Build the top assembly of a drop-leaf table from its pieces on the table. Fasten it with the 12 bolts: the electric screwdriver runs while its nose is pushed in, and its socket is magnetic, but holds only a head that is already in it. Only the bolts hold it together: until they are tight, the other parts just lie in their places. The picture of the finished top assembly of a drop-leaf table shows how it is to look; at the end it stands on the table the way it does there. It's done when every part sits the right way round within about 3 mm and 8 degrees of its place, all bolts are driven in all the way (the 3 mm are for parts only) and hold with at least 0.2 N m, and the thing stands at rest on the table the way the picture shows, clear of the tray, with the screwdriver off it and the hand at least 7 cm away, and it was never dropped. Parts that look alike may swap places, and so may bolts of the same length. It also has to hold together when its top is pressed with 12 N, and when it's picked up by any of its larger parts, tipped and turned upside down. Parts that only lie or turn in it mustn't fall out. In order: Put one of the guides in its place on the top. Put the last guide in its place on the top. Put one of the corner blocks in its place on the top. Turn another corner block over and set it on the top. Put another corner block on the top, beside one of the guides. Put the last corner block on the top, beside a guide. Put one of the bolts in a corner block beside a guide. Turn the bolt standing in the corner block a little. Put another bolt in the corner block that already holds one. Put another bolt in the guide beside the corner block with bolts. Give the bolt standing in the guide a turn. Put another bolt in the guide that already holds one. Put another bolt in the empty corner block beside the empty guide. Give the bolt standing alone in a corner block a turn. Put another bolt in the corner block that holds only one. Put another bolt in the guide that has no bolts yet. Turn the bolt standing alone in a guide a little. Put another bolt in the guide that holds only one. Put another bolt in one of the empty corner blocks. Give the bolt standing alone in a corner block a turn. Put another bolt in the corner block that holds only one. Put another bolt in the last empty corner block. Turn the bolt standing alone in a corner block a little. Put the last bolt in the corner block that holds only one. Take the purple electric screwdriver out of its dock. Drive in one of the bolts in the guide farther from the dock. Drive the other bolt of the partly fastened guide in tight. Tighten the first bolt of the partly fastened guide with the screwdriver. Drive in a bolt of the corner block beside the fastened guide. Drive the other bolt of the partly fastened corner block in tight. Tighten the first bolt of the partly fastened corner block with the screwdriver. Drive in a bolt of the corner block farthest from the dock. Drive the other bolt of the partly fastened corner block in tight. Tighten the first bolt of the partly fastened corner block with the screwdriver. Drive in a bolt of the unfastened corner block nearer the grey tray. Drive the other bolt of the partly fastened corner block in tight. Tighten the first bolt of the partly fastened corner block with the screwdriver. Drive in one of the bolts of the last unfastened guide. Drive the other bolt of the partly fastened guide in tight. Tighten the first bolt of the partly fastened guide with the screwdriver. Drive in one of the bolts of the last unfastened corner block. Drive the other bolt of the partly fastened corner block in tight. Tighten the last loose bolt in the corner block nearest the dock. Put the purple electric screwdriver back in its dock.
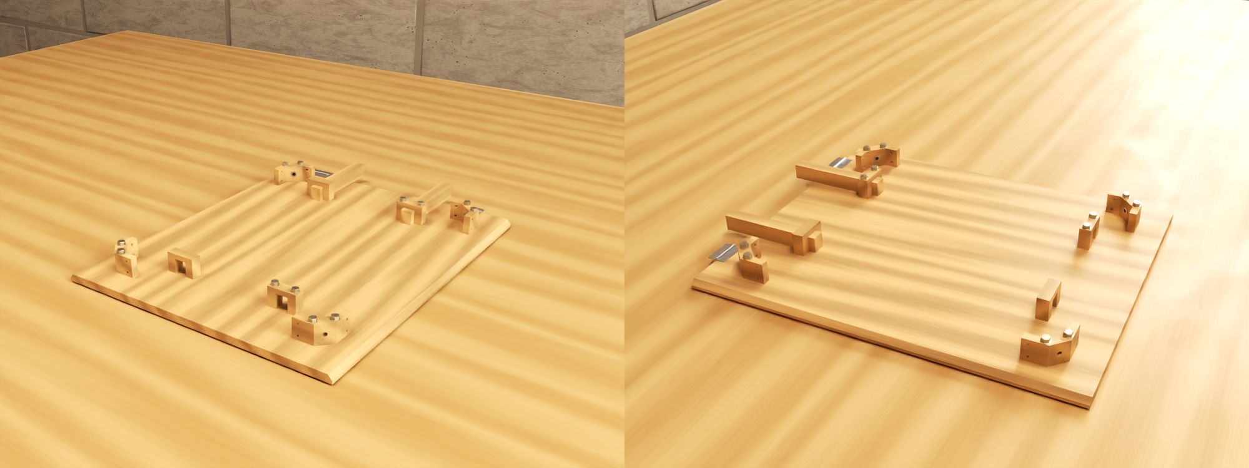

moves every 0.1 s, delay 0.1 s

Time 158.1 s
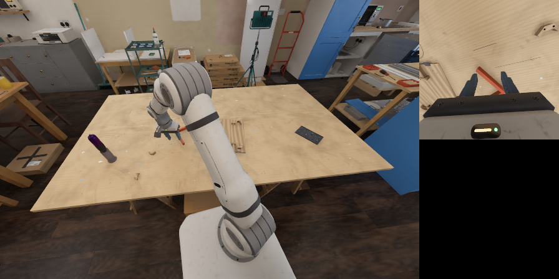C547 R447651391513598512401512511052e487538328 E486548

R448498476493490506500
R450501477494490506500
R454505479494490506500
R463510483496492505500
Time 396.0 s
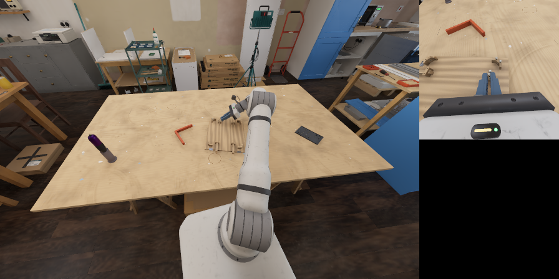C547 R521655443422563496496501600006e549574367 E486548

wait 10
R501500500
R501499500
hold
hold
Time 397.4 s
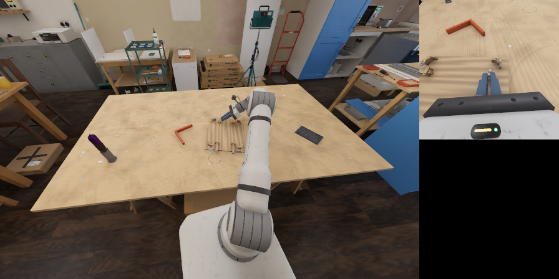C547 R521655443422563495495502600006e549575367 E486548

hold
R499501500
R499502500
R500503500
hold
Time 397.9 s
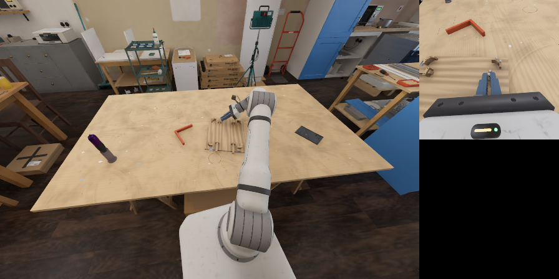C547 R521655443422563495495502600006e549575367 E486548

hold
hold
hold
hold
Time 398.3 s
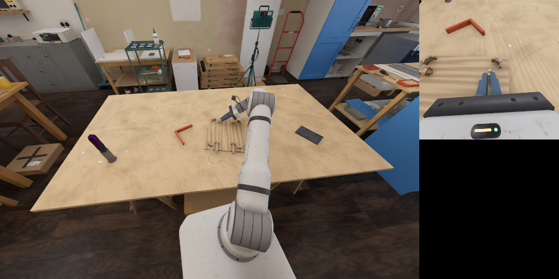C547 R521656443422563495495502600006e549575367 E486548

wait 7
R500502499
R500504499
R500505500
R500504500500500500514
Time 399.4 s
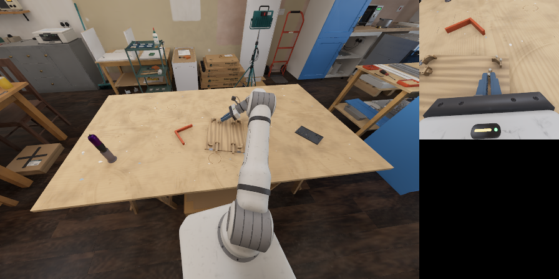C547 R521657443422563495495502600006e549575367 E486548

R500502500500500500507
hold
hold
hold
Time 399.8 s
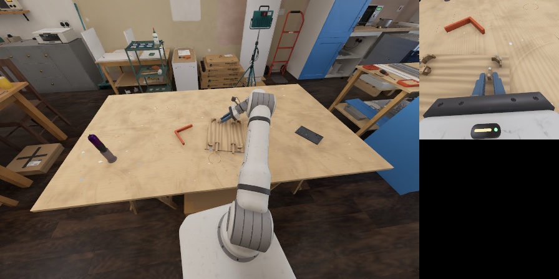C547 R521658443422563495495502600013e549576367 E486548

hold
R500499500
R500496500
R500492500
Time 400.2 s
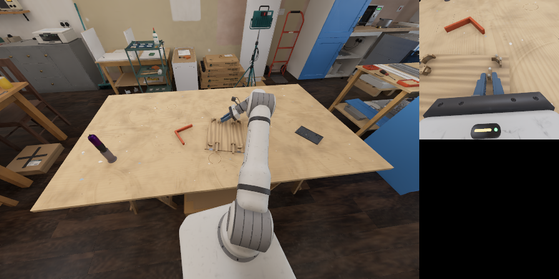C547 R521658443422563495495502600013e549576367 E486548

R500491499500500497500
R500492499500500493500
R500496500501500488500
R501499500501500485500
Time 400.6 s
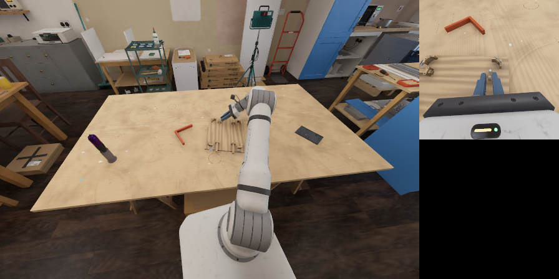C547 R521655443425566495496502600013e548573366 E486548

R501500500501501482500
R501500500501501481500
R501500500501500481500
R501501500501500482500
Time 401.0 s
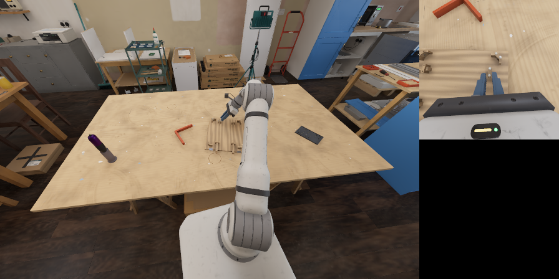C547 R521655443445584497497501600013e542565364 E486548

R501500500501500482500
R500500499501500481500
R500500500501501481500
R500501500501501482500
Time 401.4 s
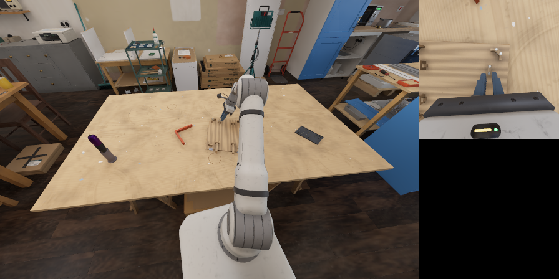C547 R521655443468595498497501600013e535560361 E486548

R501500500502500482500
R501500499502500482500
R500500499501500485500
R500500500500500489500
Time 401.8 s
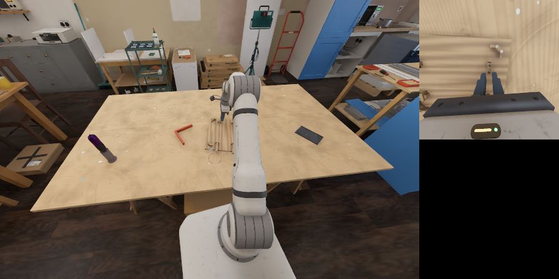C547 R521656443490599500498499600013e528557360 E486548

R501499501500500494500
hold
hold
hold
hold
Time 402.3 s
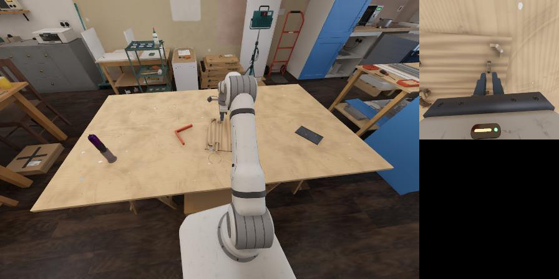C547 R521656443500600501498499600013e525557359 E486548

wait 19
R500502500
R500505500
R500507500
R500506500
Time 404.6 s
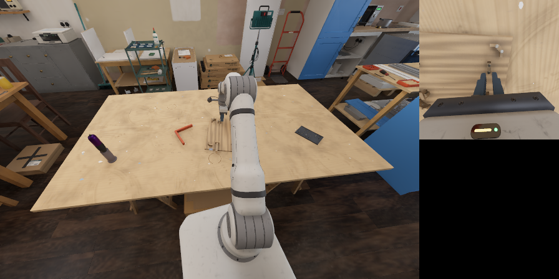C547 R521657443500600501498499600013e525557360 E486548

R500505500
R500504500
hold
R500501499
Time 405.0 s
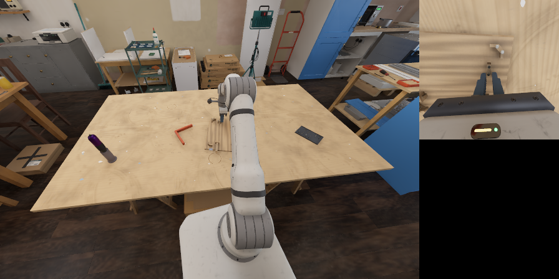C547 R521659443500600501498499600013e525558360 E486548

R500500499500500499487
hold
hold
hold
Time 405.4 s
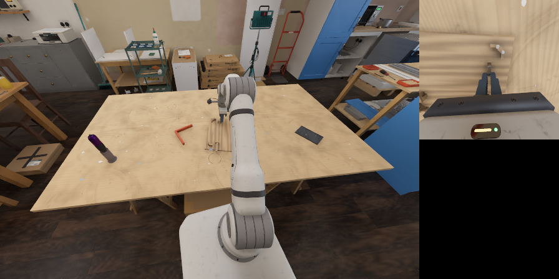C547 R521659443501600500498500600006e525558360 E486548

hold
hold
hold
hold
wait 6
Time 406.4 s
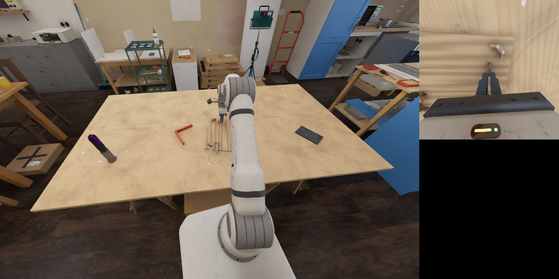C547 R521659443501600500498500600006e525558360 E486548

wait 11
R499499500498500501500
R499499499496500501500
R500501500496500501500
R500502500
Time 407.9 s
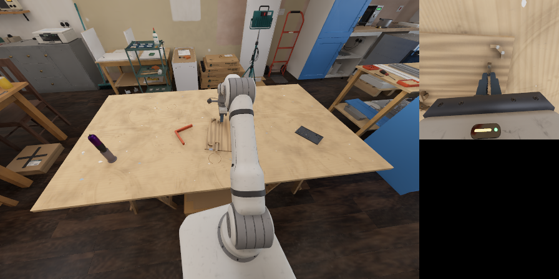C547 R521659443500600498498502600006e525560361 E486548

hold
hold
hold
R499501499
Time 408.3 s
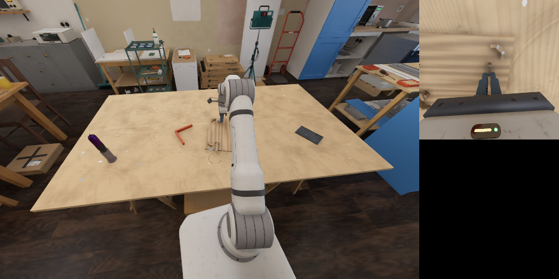C547 R521659443499600496498504600006e525561362 E486548

hold
hold
R500501498
hold
